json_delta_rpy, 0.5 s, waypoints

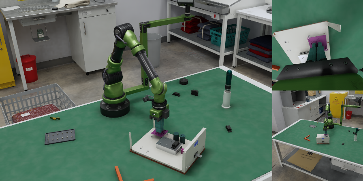R 367 71 60, 0 0 -100, -45 90 0, 7. Camera 1417 -569 905, -79 40 -46, 47 88 -4

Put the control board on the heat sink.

{"arm": {"position": {"x": 0.0, "y": -1.2, "z": -11.7}, "rotation": {"roll": 0.0, "pitch": 0.0, "yaw": 0.2}, "grip": 0.05}}
